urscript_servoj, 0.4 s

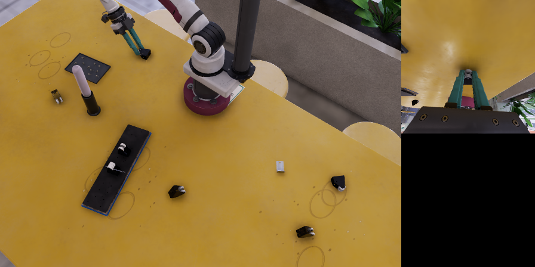R joints 90 58 83 -26 84 154, -4 -339 779, -2 53 -84, -100 -4 0, 17. Camera 673 495 1875, -41 -32 -85, -62 79 0
servoj([1.5715, 1.0121, 1.4547, -0.4455, 1.4618, 2.6909])
rq_move(200)

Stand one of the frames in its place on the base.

servoj([1.5411, 0.8722, 1.5136, -0.4194, 1.5680, 2.5694])
rq_move(255)
